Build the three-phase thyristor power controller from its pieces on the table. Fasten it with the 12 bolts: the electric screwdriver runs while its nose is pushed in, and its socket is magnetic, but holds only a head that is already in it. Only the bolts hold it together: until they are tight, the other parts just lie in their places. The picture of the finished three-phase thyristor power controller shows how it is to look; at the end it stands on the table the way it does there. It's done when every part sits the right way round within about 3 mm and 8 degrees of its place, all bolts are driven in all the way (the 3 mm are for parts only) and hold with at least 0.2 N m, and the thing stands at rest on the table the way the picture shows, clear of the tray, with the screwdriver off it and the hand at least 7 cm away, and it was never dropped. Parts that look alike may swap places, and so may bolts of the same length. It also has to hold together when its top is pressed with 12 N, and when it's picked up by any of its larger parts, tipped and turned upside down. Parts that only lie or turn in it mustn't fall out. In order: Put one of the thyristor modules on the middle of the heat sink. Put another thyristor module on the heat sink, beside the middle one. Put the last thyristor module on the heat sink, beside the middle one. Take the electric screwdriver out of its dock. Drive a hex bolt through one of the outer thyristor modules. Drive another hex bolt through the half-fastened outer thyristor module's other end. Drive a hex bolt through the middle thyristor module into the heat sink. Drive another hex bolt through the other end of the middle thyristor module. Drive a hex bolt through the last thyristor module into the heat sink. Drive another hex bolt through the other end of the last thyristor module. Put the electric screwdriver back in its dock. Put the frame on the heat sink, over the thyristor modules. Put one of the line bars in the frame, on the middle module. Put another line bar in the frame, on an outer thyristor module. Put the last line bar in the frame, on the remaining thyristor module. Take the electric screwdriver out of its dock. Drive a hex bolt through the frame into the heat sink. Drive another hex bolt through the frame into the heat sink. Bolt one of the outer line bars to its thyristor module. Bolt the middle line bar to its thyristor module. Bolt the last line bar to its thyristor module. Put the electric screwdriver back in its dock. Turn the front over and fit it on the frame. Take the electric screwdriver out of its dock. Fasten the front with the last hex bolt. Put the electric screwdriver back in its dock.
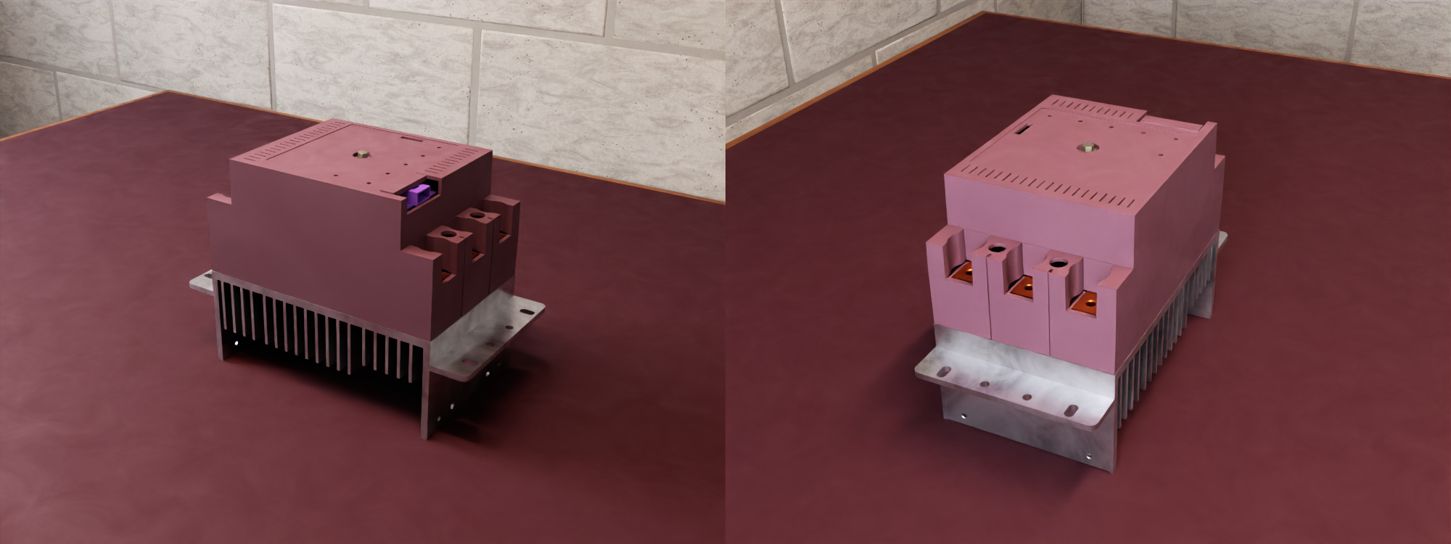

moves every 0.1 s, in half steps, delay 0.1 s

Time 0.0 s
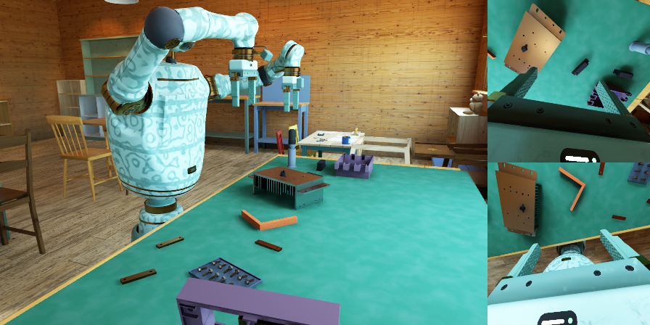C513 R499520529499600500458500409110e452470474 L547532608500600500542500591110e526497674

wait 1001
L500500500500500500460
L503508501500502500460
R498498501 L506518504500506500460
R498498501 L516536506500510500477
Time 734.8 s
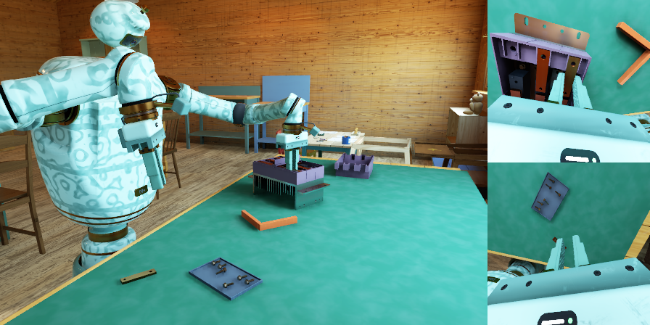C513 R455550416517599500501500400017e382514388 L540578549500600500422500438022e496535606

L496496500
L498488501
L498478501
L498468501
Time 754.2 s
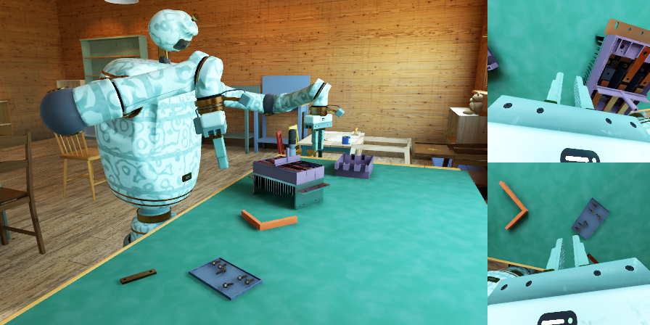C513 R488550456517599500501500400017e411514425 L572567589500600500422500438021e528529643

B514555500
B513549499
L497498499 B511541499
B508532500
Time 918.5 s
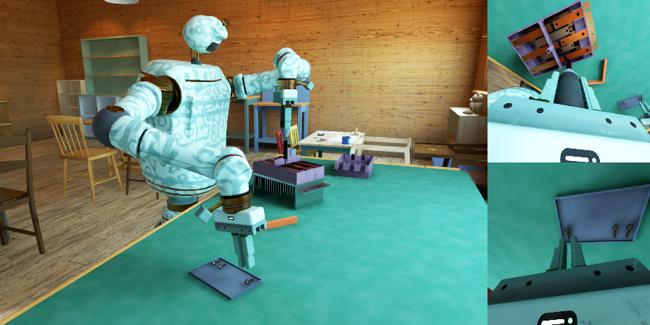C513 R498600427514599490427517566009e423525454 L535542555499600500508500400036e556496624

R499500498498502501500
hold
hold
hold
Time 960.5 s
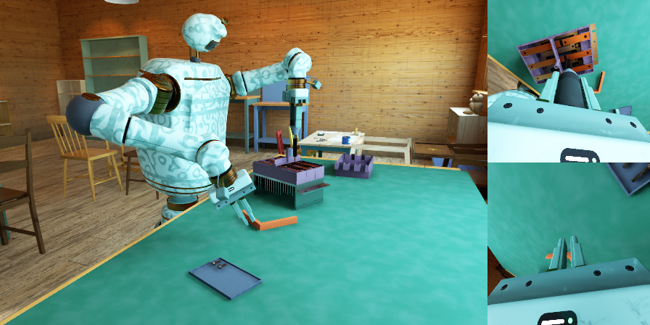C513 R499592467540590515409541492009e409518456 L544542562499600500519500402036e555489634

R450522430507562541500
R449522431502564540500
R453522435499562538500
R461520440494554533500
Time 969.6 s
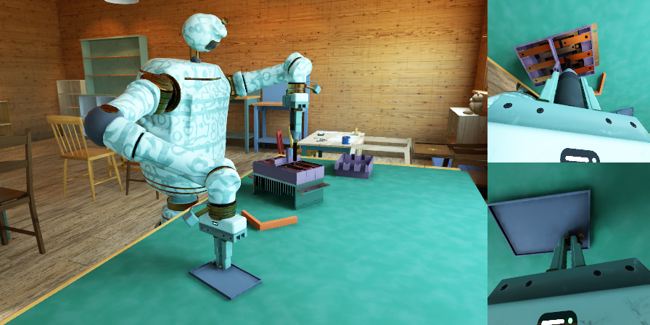C513 R484609445500600501423499564009e418524454 L544546562499600500519500402036e556491634

hold
R498500501500500500500
hold
hold
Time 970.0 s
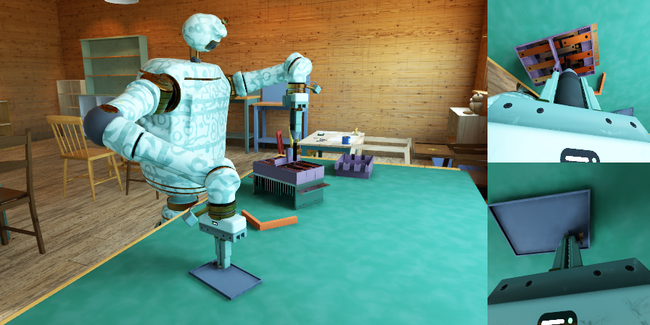C513 R484609445501600501424500565004e418524455 L544546562499600500519500402036e556491634

hold
hold
hold
hold
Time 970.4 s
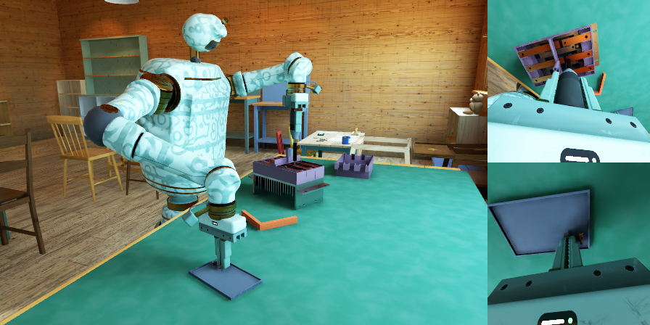C513 R484609445501600501424500565004e418524455 L544546562499600500519500402036e556491634

hold
hold
hold
hold
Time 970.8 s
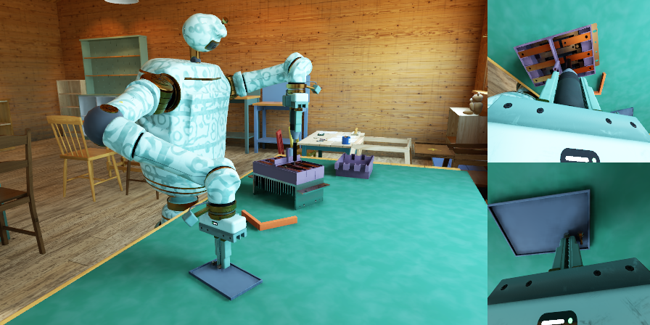C513 R484609445501600501424500565004e418524455 L544546562499600500519500402036e556491634

hold
hold
hold
hold
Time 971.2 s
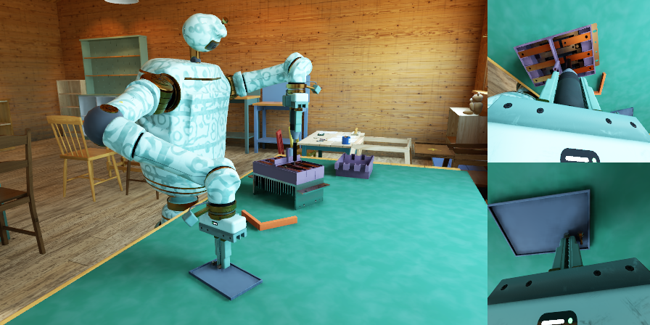C513 R484609445501600501424500565004e418524455 L544546562499600500519500402036e556491634

hold
hold
hold
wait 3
L500498500
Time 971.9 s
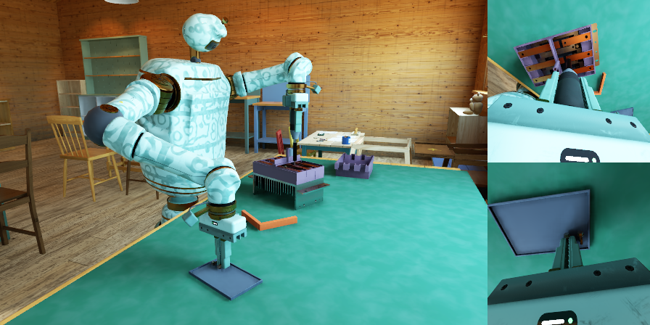C513 R484609445501600501424500565004e418524455 L544546562499600500519500402036e556491634

L500504500
L498508501
L498510501
L498510501
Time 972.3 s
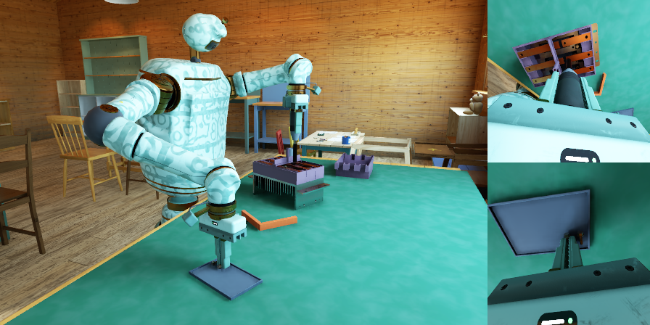C513 R484609445500600501424500565004e418524455 L544547562499600500519500402036e556492634

L498510501
L498510501
L498512501
L500510500
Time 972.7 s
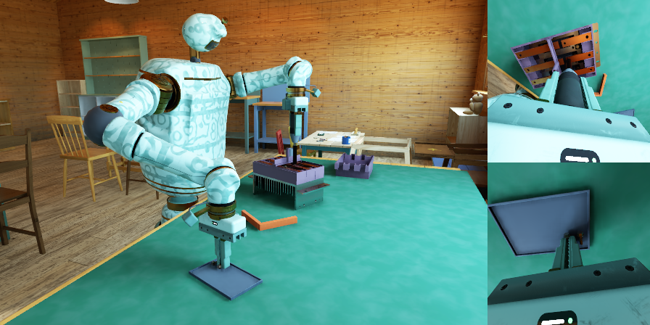C513 R484609445501600501424500565004e418524455 L544549562499600500519500402036e557493634

hold
hold
L499508503
L499510503
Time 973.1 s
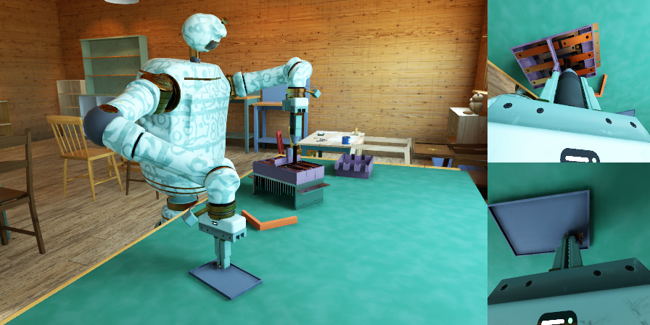C513 R484609445501600501424500565004e418524455 L544549562499600500519500402036e557494634

hold
L500510500
hold
hold
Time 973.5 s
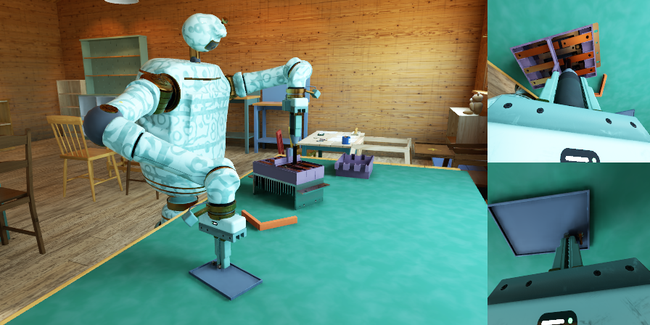C513 R484609445501600501424500565004e418524455 L544550562499600500520500402036e557494634

hold
hold
L500510500
hold
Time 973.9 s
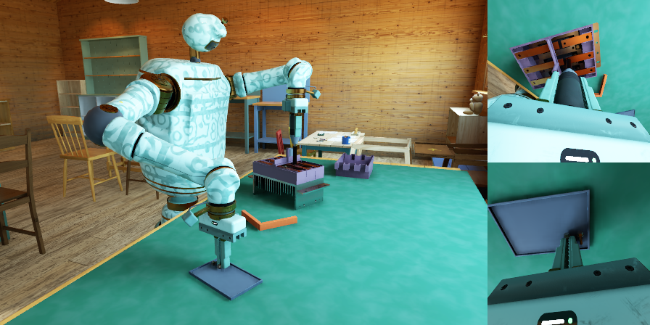C513 R484609445501600501424500565004e418524455 L544550562499600500519500402036e557494634

hold
L499510503
hold
L500510500
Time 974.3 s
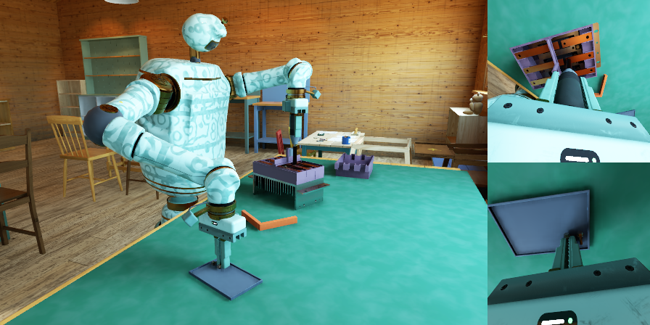C513 R484609445501600501424500565004e418524455 L544550562499600500519500402036e557494634

L500510500
hold
hold
hold
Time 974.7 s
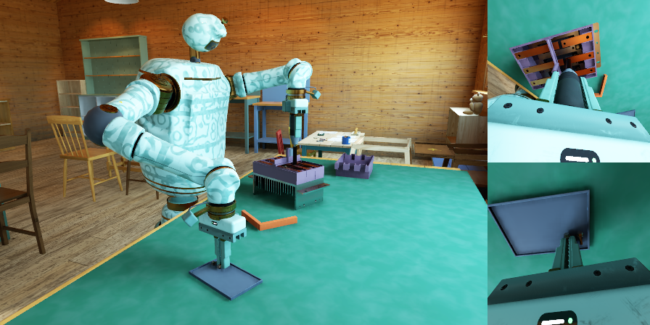C513 R484609445501600501424500565004e418524455 L544550562499600500519500402036e557494634

L498510501
hold
L500510500
hold
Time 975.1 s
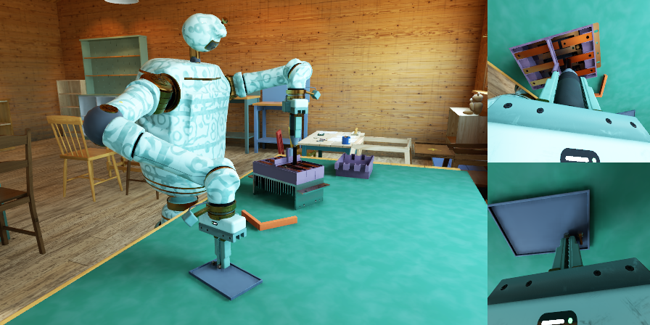C513 R484609445501600501424500565004e418524455 L544550562499600500520500402036e557494634

L499510503
L499510503
hold
L500510500
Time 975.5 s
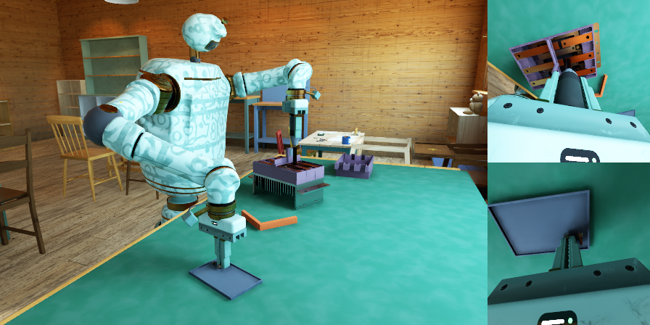C513 R484609445501600501424500565004e418524455 L544551562499600499520500402036e557495634

hold
L498510501
hold
L498512501
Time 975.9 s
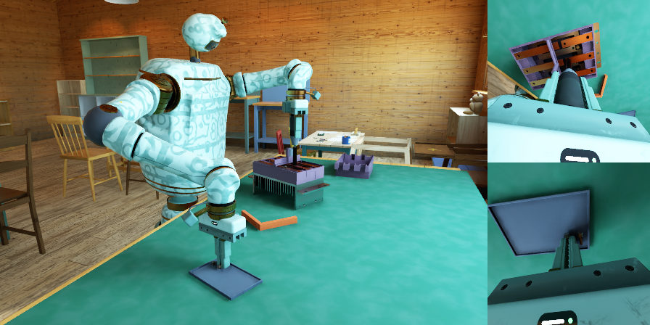C513 R484609445501600501424500565004e418524455 L544551562499600500519500402036e557495634

L498510501
hold
hold
hold
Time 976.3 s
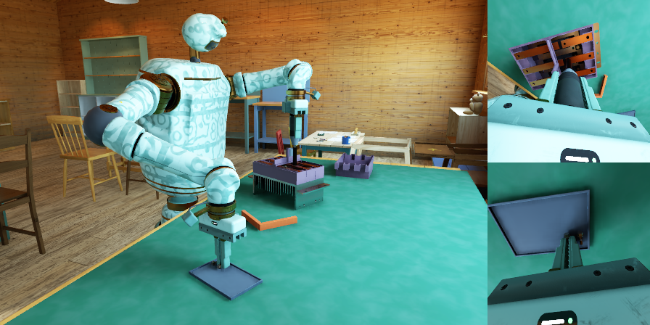C513 R484609445501600501424500565004e418524455 L544551562499600500520500402036e557495634

L498512501
hold
hold
hold
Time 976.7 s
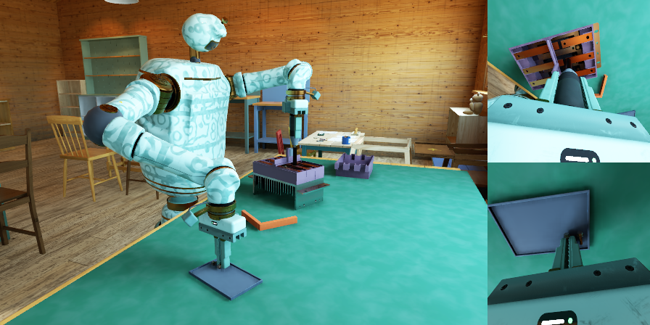C513 R484609445501600501424500565004e418524455 L544551562500600500520500402036e557495634

hold
hold
hold
hold
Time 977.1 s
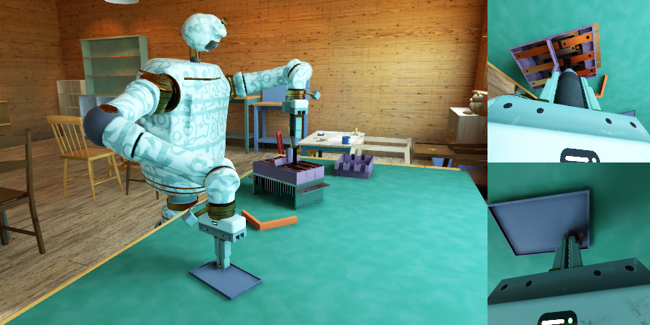C513 R484609445501600501424500565004e418524455 L544551562500600500520500402036e557495634

hold
hold
hold
hold
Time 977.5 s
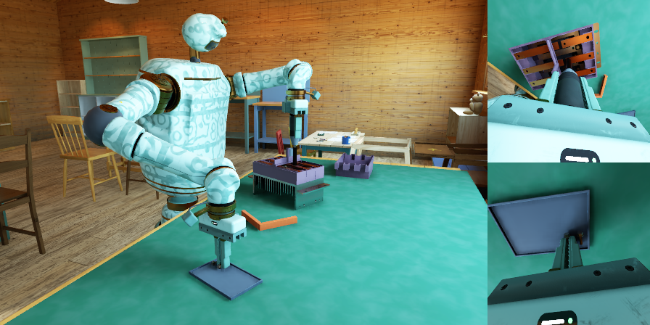C513 R484609445501600501424500565004e418524455 L544551562500600500520500402036e557495634

hold
hold
hold
hold
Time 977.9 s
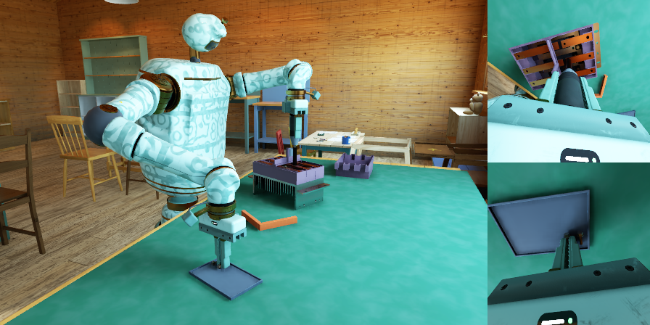C513 R484609445501600501424500565004e418524455 L544551562500600500520500402036e557495634

hold
hold
hold
hold
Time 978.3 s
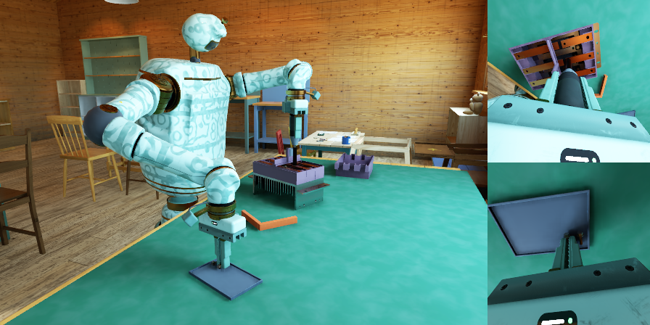C513 R484609445501600501424500565004e418524455 L544551562500600500520500402036e557495634

hold
hold
hold
hold
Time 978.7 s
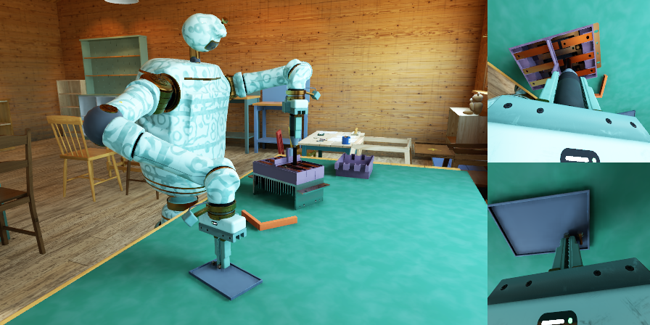C513 R484609445501600501424500565004e418524455 L544551562500600500520500402036e557495634

hold
hold
R502498499 L500510500
R503490501 L498506501
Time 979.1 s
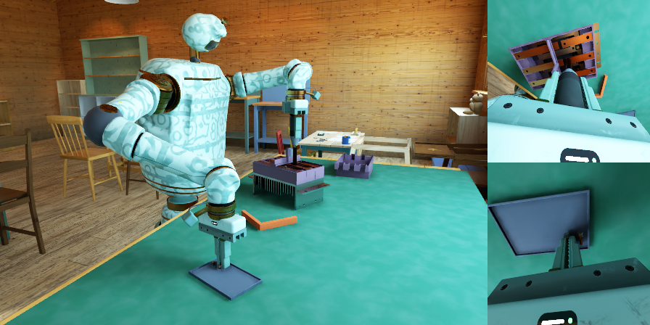C513 R484609445501600501424500565004e418524455 L544551562500600500520500402036e557495634

R504482505501496497500 L498498501
R511472515503484492500 L497482499
R519464529505472487500 L498468494500498500500
R530464544504460479500 L495458478500494500500
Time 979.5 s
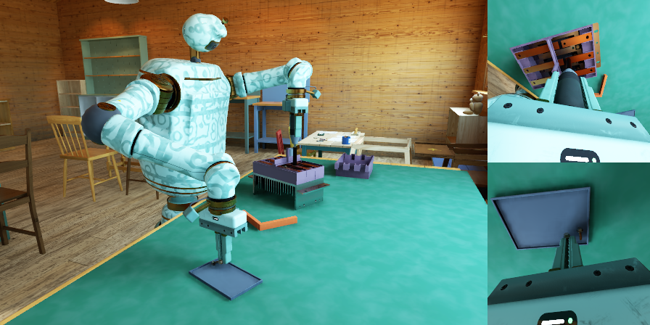C513 R486605446503600502420502560004e417523454 L544549562499600500519500402036e557494633

R537468556504446470500 L492458460498490501500
R540472563503440466500 L488464442498484501500
R544474568499438463500 L488472427500480500500
R545474570494438461500 L487478419500478500500
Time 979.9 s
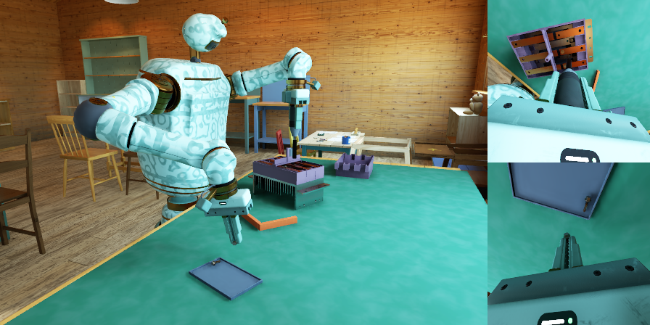C513 R493598458522597509406519527004e413520455 L542541554499600500527500404036e554487625

R545472570491440458500 L484480418497476499500
R544472568486442456500 L485484424497478499500
R544472566483444455500 L488486436497482499500
R543472564480446454500 L492490456497486499500
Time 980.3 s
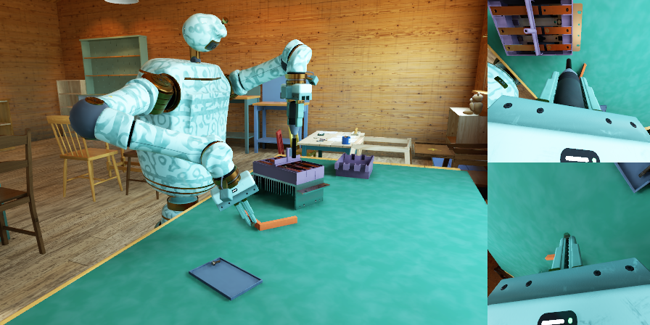C513 R504592473545588516414547481004e411520455 L539537536498600500543500410036e547484608

R541472565476446454500 L495492474497492499500
R542472567473450453500 L499494487
R543470569471454452500
R542470567468458451500
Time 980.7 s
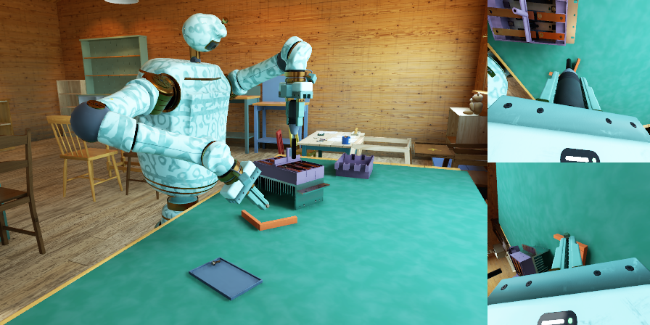C513 R513586487565572524450564442004e411522455 L538536529499600498549499413036e543483602

R543470569465460450500 L499498503
R540466568461464449500
R539466566460468447500
R539466566457472446500
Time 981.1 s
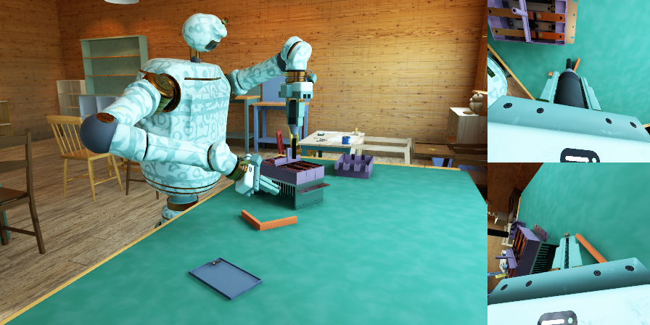C513 R523579501580552529496554416004e415530456 L538536529499600498549499413036e543483602

R539468566457476446500e524572525
R541472561459482450500
R543478554464486457500
R540486544474492470500
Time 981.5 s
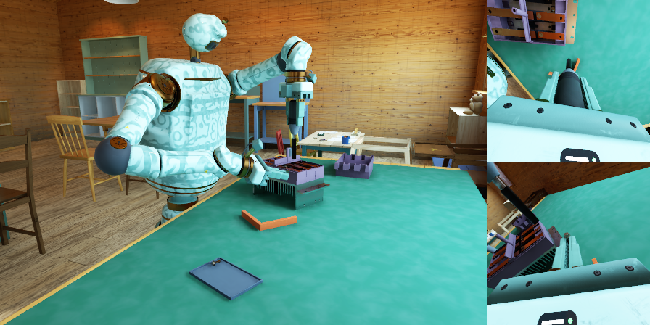C513 R532573515590528533528519406004e421545461 L538536529499600498549499413036e543483602

R536492533483496481500
R526498519492498491500
R516502506
R505500502
